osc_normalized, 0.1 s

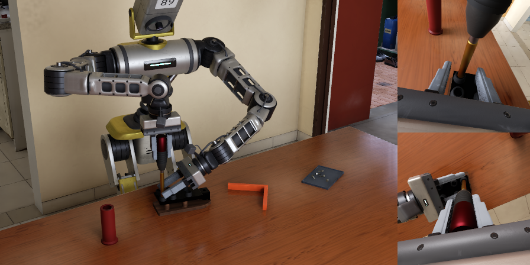R 447 -130 201, 0 0 -100, -10 -99 0, 32. L 444 -124 78, -9 -88 -47, -99 11 0, 44. Base. Camera 1903 -668 916, -84 38 -39, 41 91 0

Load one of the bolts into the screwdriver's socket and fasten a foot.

[0.000, 0.000, -0.008, 0.000, 0.000, 0.000, 0.61, 0.000, 0.000, 0.000, 0.000, 0.000, 0.000, 0.20, 0.000, 0.000, 0.000]
